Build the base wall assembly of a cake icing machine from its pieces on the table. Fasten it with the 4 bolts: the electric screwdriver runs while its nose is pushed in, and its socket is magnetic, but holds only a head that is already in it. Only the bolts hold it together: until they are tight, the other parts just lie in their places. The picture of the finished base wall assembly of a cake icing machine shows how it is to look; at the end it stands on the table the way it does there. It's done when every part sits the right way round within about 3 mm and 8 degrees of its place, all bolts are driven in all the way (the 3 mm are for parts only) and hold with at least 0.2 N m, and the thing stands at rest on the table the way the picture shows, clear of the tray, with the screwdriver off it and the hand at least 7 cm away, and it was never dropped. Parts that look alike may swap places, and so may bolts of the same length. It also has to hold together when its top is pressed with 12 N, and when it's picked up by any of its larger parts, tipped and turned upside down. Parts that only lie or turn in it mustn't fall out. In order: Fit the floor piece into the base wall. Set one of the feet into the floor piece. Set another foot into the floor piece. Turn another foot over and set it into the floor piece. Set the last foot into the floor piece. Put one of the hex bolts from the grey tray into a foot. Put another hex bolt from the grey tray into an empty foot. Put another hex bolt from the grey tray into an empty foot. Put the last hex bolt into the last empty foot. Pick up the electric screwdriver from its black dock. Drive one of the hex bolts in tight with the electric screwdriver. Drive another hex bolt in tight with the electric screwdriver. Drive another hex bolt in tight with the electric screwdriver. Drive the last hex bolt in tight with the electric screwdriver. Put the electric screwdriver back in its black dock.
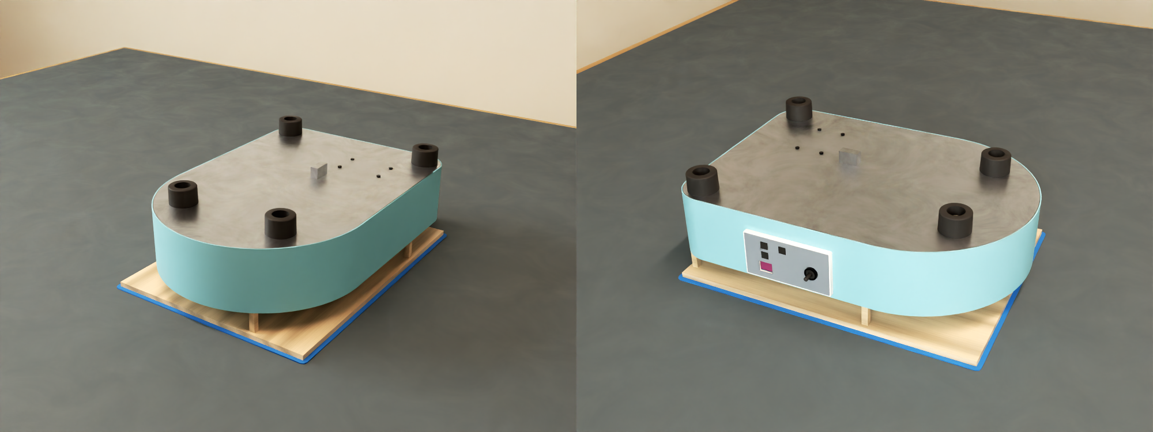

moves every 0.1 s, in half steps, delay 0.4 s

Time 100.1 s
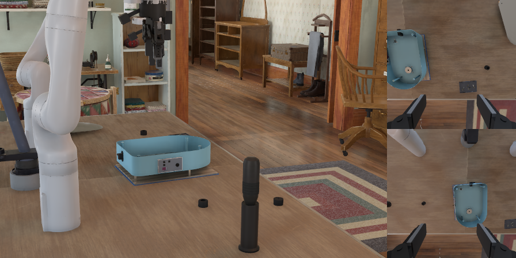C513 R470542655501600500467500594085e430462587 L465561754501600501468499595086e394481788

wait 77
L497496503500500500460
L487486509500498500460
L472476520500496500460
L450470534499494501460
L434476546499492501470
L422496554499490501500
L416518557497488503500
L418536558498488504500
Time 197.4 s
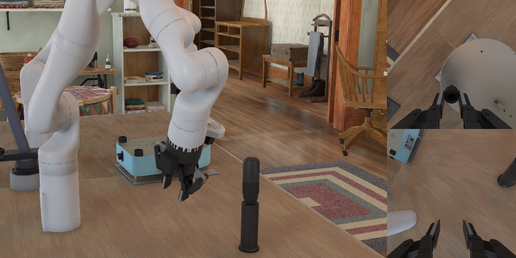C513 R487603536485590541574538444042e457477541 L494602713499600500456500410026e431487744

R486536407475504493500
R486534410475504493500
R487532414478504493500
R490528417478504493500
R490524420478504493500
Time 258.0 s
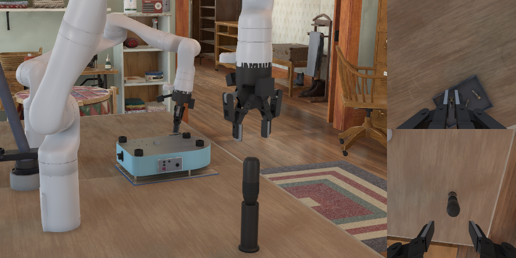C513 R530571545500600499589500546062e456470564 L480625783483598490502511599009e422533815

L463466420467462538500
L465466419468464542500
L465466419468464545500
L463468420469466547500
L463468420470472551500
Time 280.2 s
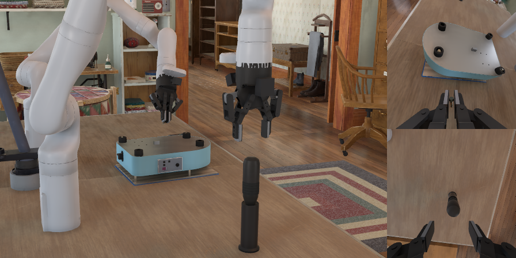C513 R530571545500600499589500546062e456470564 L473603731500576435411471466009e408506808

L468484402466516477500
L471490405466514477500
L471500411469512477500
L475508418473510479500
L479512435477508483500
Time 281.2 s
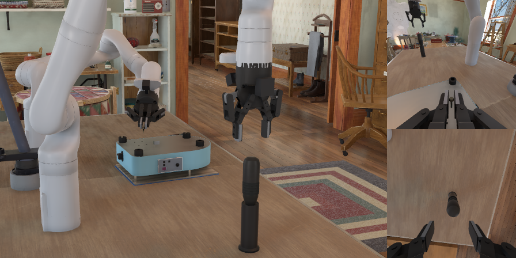C513 R530571545500600499589500546062e456470564 L459599685498532405400500502009e417552823

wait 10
L500500492
L500500476
L497500452
L497498430
L496500420
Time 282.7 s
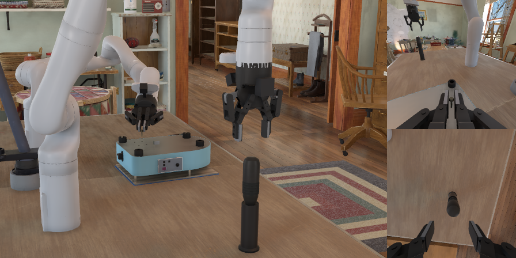C513 R530571545500600499589500546062e456470564 L459600684498531405400501502009e418555823

L497500422
L499506436
L499512457
L501520480
L499522496
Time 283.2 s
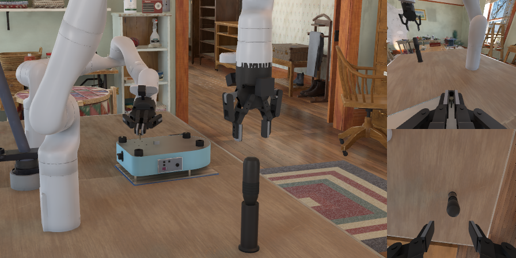C513 R530571545500600499589500546062e456470564 L458600670498531405400501503009e429555815

L503520503
L501514504
L503510503
L501510501
L500508500
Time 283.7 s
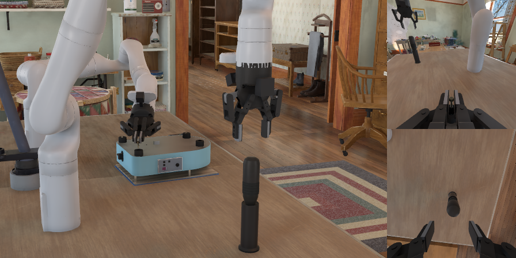C513 R530571545500600499589500546062e456470564 L457604660498531405400501502009e437559809

hold
hold
hold
hold
hold
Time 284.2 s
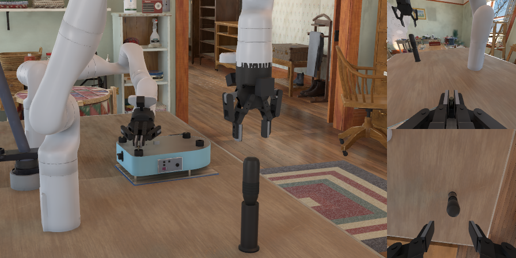C513 R530571545500600499589500546062e456470564 L458607661498531405400501502009e437561809

hold
L501500501
hold
L501500501
L500500500499500501500
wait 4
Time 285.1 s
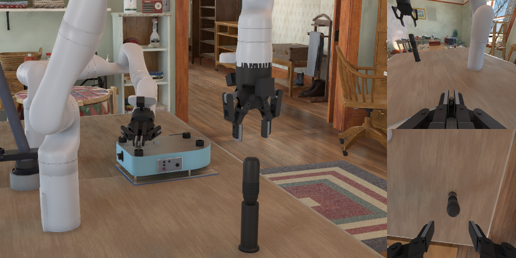C513 R530571545500600499589500546062e456470564 L458607661498531405400501502009e437561809

L500502500
L501506501
L501508501
hold
hold
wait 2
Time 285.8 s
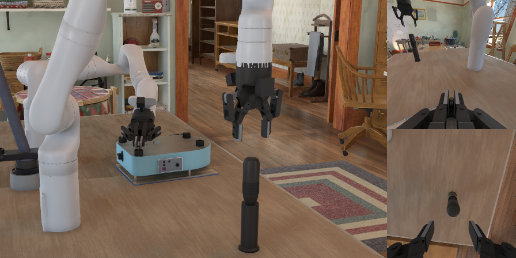C513 R530571545500600499589500546062e456470564 L458607661498530405400500502009e437562809

hold
hold
L499500499
hold
L497502500
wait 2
L500500500
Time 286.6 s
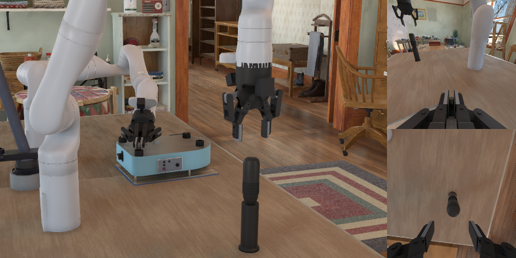C513 R530571545500600499589500546062e456470564 L458608661498530405400500502009e437562809

hold
hold
L500500500500500500505
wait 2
L500498500500500500497
L500496500500500500511
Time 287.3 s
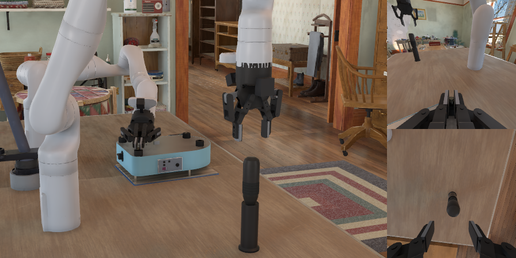C513 R530571545500600499589500546062e456470564 L458608661498530405400500502009e437563809

hold
hold
hold
hold
hold
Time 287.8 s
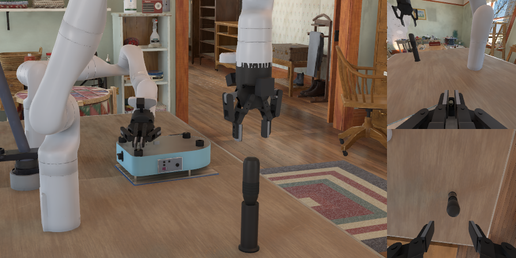C513 R530571545500600499589500546062e456470564 L458607661498530405400500502012e437562809

hold
hold
hold
hold
hold
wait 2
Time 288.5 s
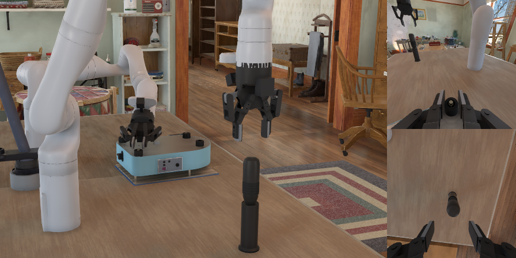C513 R530571545500600499589500546062e456470564 L458607661498530405400500502025e437562809

hold
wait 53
L500490500
L501476501501500501487
L502462514505498506500
L505454533511494515500
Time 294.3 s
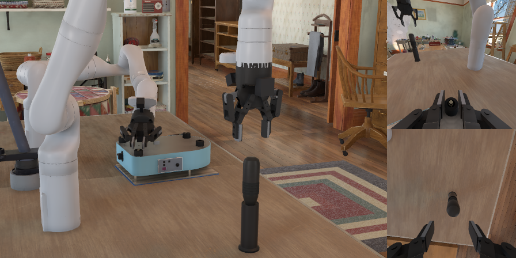C513 R530571545500600499589500546062e456470564 L458607661498530405400500502025e437562809

L511452557516490523500
L516456577521486532500
L522470593525480540500
L520486600528478543500
L521502605528476543500
